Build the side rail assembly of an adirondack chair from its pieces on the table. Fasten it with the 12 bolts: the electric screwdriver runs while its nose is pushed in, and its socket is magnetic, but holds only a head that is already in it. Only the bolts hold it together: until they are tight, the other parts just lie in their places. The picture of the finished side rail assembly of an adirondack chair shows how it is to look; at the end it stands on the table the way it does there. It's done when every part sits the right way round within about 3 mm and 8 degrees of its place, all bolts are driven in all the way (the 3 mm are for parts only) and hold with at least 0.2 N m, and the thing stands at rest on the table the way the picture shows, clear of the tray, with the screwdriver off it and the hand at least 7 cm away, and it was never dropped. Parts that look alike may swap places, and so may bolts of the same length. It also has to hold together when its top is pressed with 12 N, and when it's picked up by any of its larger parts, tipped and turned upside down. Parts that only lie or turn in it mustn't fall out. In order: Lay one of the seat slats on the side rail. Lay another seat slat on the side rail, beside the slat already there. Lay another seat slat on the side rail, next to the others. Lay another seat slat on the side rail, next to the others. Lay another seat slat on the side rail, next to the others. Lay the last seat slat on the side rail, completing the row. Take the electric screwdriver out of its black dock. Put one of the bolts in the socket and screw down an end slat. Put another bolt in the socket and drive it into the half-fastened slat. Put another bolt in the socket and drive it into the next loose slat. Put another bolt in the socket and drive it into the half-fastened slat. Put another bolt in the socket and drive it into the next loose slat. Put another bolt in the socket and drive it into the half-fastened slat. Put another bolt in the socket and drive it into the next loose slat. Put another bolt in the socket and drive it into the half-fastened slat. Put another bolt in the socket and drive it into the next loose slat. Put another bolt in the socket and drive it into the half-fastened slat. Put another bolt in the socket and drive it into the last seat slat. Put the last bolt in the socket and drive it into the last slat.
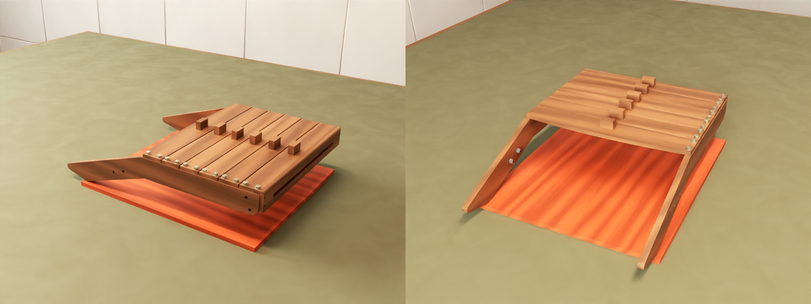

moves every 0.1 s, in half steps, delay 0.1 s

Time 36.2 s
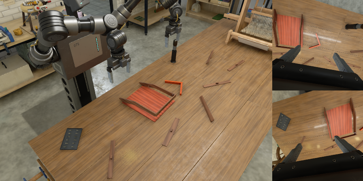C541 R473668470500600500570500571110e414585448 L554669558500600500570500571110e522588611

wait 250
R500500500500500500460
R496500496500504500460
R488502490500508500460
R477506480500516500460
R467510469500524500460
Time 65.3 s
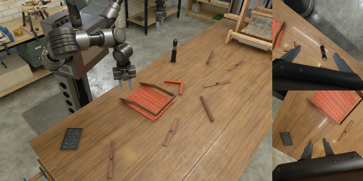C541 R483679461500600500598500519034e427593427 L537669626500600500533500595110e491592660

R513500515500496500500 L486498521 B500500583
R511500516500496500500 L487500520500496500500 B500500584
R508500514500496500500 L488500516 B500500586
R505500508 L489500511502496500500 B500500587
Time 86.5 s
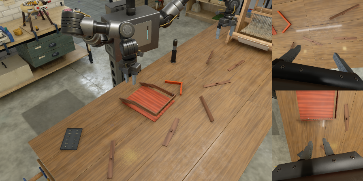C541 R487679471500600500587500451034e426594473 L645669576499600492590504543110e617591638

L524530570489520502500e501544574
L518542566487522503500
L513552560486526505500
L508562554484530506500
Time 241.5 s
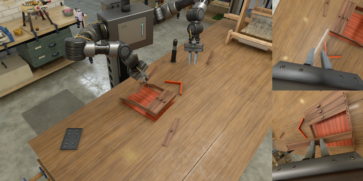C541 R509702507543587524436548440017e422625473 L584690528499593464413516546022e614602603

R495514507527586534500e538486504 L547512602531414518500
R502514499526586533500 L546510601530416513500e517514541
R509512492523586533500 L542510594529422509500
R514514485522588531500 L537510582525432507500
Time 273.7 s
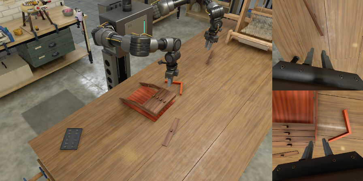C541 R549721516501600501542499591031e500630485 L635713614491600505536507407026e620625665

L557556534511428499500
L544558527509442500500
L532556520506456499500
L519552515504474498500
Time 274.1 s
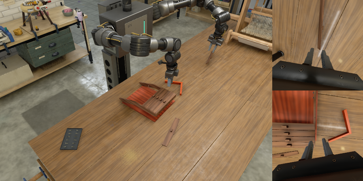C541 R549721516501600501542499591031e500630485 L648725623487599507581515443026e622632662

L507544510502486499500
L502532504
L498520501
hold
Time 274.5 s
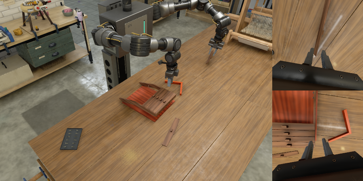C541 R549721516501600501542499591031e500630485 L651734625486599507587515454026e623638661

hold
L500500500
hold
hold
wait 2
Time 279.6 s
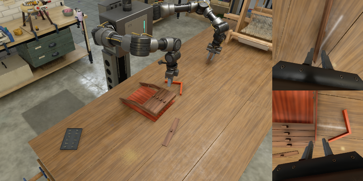C541 R549721516501600501542499591031e500630485 L649745626487599507588515455026e624645660

L498516501
Le499512507
L500504500
hold
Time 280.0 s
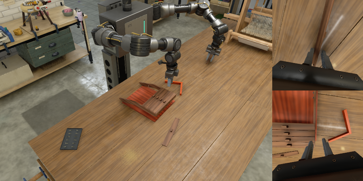C541 R549721516501600501542499591031e501630485 L649749626487599507588515455026e624647660

hold
hold
L498500501500500500474
hold
L500498500
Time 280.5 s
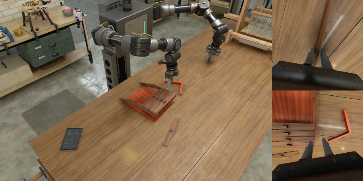C541 R549721516501600501542499591031e501630485 L649749626487599507588515455016e624648660

L502500499
hold
hold
hold
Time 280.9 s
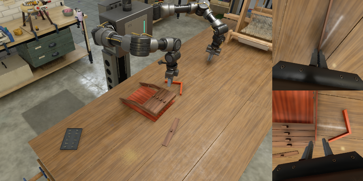C541 R549721516501600501542499591031e500630485 L649749626487599508588515455004e624648660

hold
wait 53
R501498502502498499503 L500498500
R503492510503494496500 L500492500
R506484522505486493500 L500480500
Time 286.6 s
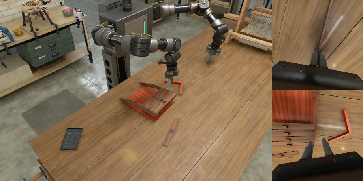C541 R549721516501600501542499591031e500630485 L649749626487599508588515455004e624648660

R510472538507476488500 L500464500
R513458554512466483500 L497448499498502501500
R518446569515456477500 L491434495499504503500
R522438581517450472500 L481426489496510506500
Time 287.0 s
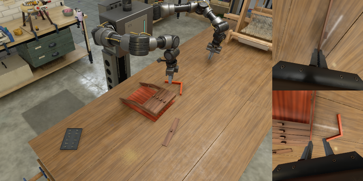C541 R551716522508600506528492596034e499628484 L649743626487599507588515454004e623645662

R521434588515448468500 L469426477495520512500
R518436582514452469500e487480495 L450436466488532517500
R515444573511458472500 L431448454483544524500
R513456558509466478500 L415458444476554529500e499472485
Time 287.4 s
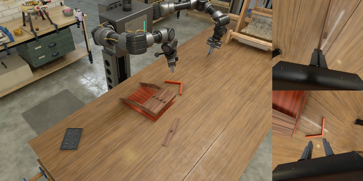C541 R555704538522595521493480598034e496624483 L643729622481598505581518444004e623639664

R509470542507476483500 L403468434472562534500
R507480523505484488500 L396474428468566534500
R503490512 L391476428461566535500e502498477
L393476428459564534500
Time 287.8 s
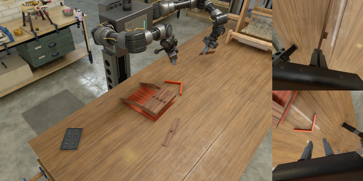C541 R557697546529591529474478594034e495623482 L629723613465594500554520418004e623635661

L394474429453562532500
L394476429451558531500
L394476429446556531500
L391476428443554530500
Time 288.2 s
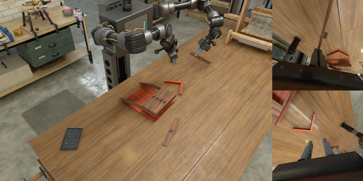C541 R557696547530590531472478593034e495623482 L606718597443582494508498400004e623636657

L391474428438552528500
L391472427435548527500
L392472426433544526500
L395472427433540526500
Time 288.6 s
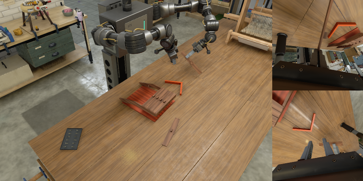C541 R557697547529591531472477593034e495623482 L586713584426566488478459411004e624642653

L399472429432536524500
L407474437435530521500e500544469
L423478447442524517500
L439482457452518515500
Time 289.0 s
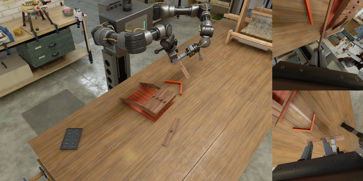C541 R557697547530591531472477593034e495623482 L567708571414548484468423444004e625650646

L456488470466512512500
L472492480479506508500
R500500500
L496498495
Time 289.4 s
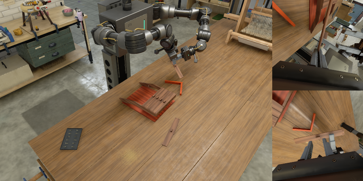C541 R557697547530590531472477593034e495623482 L557705565409537482470410468004e624655642

hold
hold
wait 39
R500504500
R504508503
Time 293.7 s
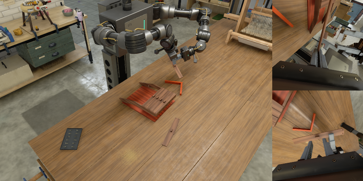C541 R557697547530591531472477593034e495623482 L557705564409536481471409469004e624656642

R505518506
R508524507
R509532509499502503500
R512532510
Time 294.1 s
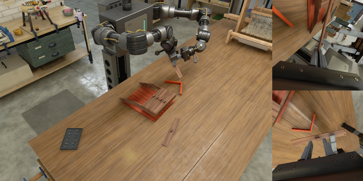C541 R559700548529591531472478593034e497625483 L557705564409536481471409469004e624656642

R510530511
R509526509
R505520506
R504512505
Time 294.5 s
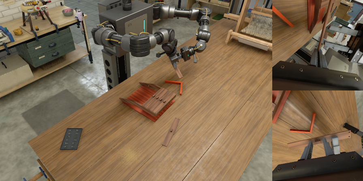C541 R560706550528591530473477594034e500629484 L557705564409536481471409469004e624656642

R503504501
hold
hold
R500500500500500500466
hold
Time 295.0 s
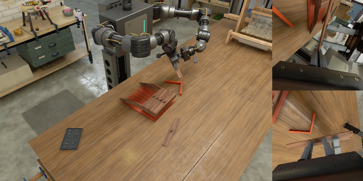C541 R561707550529591530473478594034e501630485 L557705564409536481471409469004e624656642

hold
hold
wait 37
L500500500500500500518
hold
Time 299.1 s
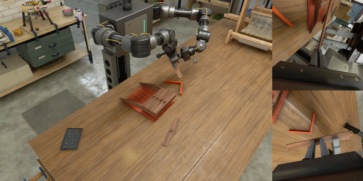C541 R561707550528591530473477594017e501631485 L557705564409536481471409469004e624656642

hold
hold
hold
L505498502
L511494504
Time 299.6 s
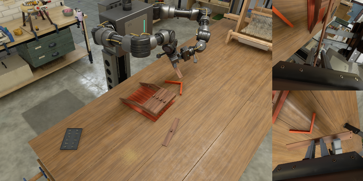C541 R561707550529591530473478594017e501631485 L557705564409536481471409469022e624656642

L522490505
L531486505
R497500499499496498500 L541484507
R493500495497492499500 L546482508
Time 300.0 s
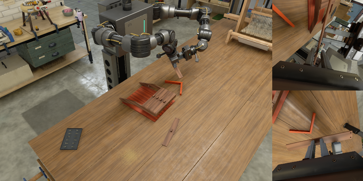C541 R561707550529591530473478594017e501631485 L559704565409536481471409469022e624654643

R484502486492480497500 L545482509
R477502476487468495500 L540482509
R465506464480450492500e479476488 L529488508
R455508453474438493500 L520492504
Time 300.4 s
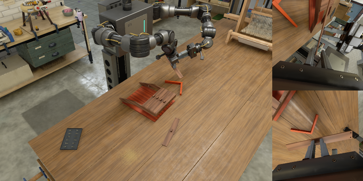C541 R559707549527592529465481592017e499630484 L568701566409536481471409469022e625651645

R445510442471424490500 L510498502
R439510439469416491500
R437510435470412493500
R439508434469412495500
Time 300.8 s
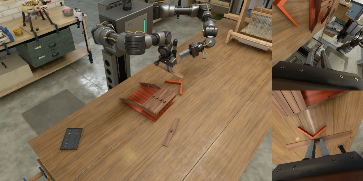C541 R549709538521595523424501565017e493624480 L572699567409536481471409469022e625649646

R437510435471410496500e465468488
R438508437472410498500
R435510436476408501500
R438508437477408502500
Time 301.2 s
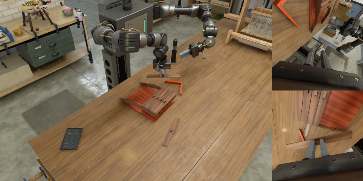C541 R537711526513598514401511510017e486619477 L572699567409536481471409469022e625649646

R438512437480408505500
R441512440482412504500e469486491 L500498500
R447520446486426507500
R457524454489440505500
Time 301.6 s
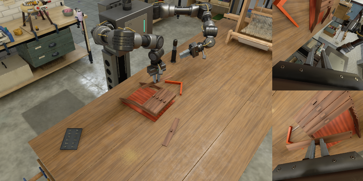C541 R527713515505600507410508457017e480616475 L572699567409536481471409469022e625649646

R466532463491456504500
R474538470495470503500
R481540480496484502500
R487536486
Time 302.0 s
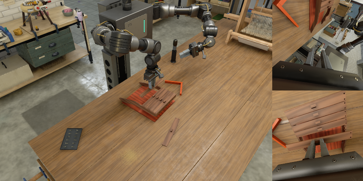C541 R519718507501600501432501427017e477619472 L572699567409536481471409469022e625649646

R492526493
R496518495
R499510498500500500500
hold
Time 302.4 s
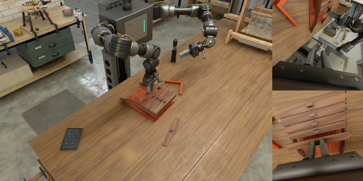C541 R516725504500600500435500424017e476623471 L572699567409536481471409469022e625649646

R500500500
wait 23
R500502500
R499508498
R499514498
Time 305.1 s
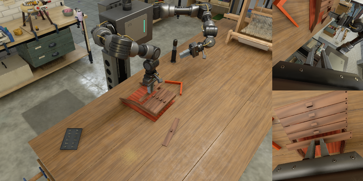C541 R516725504500600500435500424017e476624471 L572699567409536481471409469022e625649646

R499520498
R499518498
R501514497
R502508499
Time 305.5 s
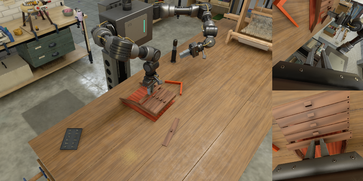C541 R516729503500600500435500424017e477626470 L572699567409536481471409469022e625649646

hold
hold
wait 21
R498502501
R498504501e501498502
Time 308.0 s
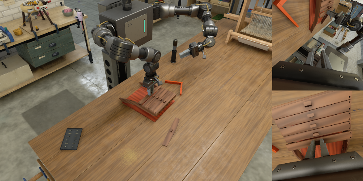C541 R517730503500600500435500424017e477627470 L572699567409536481471409469022e625649646

R498508501
R500508500
R499506498
R501504497
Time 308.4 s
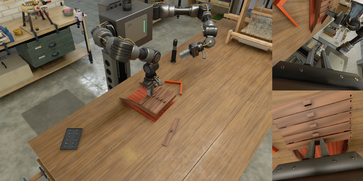C541 R516731503500600500435500424017e478628470 L572699567409536481471409469022e625650646

R501502497
R502502499
R500502500
R500502500
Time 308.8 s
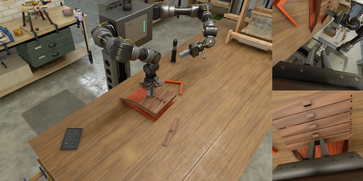C541 R517732503500600500435500424017e478628470 L572699567409536481471409469022e625649646

hold
hold
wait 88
R500500500500500500515
R500500500500500500513
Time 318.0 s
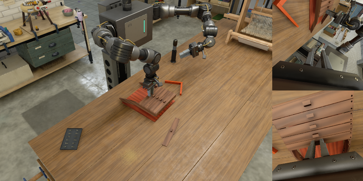C541 R517732503500600500435500424017e478628470 L572699567409536481471409469022e625649646

hold
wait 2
R500498500
R500492500
R500480500
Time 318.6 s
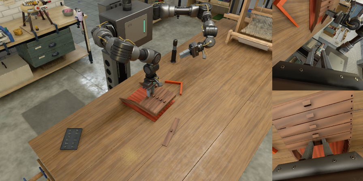C541 R517732503500600500435500424030e478628470 L572699567409536481471409469022e625649646

R503470496500506500504
R504464489500516500500
R510462480500528500500
R514466469500542500500
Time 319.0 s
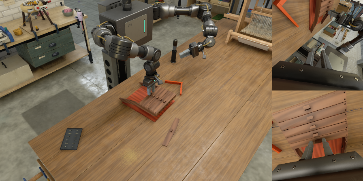C541 R517726502500600500431500428034e476625470 L572699567409536481471409469022e625649646

R521474456500558500500e486482498
R525486446500574500500
R527496438500586500500
R530502434500592500500
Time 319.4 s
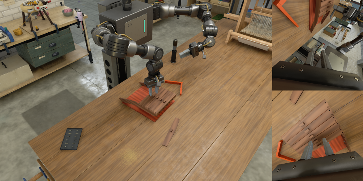C541 R521722493500600500408500462034e473622470 L572699567409536481471409469022e625649646

R531504431500594500500
R533504431500596500500e508518498
R533506431500596500500
R533504431498596501500
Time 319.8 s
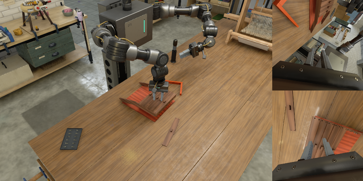C541 R527722480500600501403500523034e473626469 L572699567409536481471410469022e625649646

R531506431498596501500
R531504431499594498500
R530504430499596498500
R532504429499596498500e531522509
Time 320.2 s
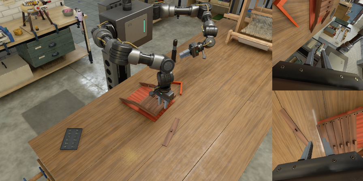C541 R533723467500600500436500577034e476631469 L572699567409536481471409469022e625649646

R530504430498596501500
R533504431498594501500
R530506434500592500500
R528514439500584500500
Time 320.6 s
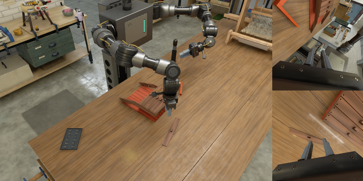C541 R539724455500600500486500599034e483635471 L572699567409536481471410469022e625649646

R524522448498572501500
R520534459498556501500
R515540468497542499500
R510544480497526499500
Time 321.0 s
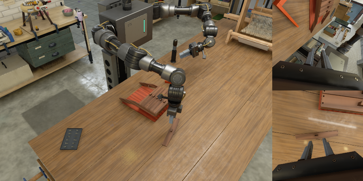C541 R544729444500600501539500592034e494644477 L572699567409536481471410469022e625649646

R505540488
R500532496500504500500
R502520499
R500510500
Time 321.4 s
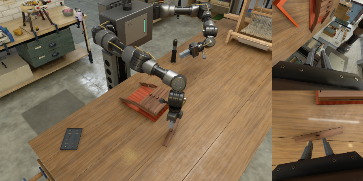C541 R545736442500600500547500588034e500651482 L572699567409536481471410469022e625649646

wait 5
R500500500
hold
hold
hold
